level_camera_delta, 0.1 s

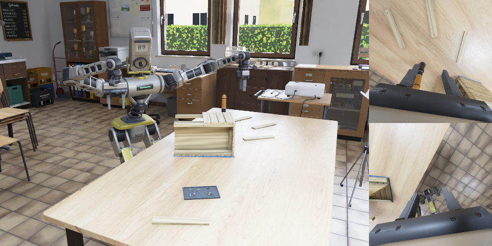R -340 371 1508, 0 100 1, -96 0 -29, 57. L 380 381 2028, 0 100 -1, 11 -1 -99, 57. Base. Camera 662, 0 29 96, 100 0 0

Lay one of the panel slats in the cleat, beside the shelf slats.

R503500500500500500500 L500499505500499500500 B543502561
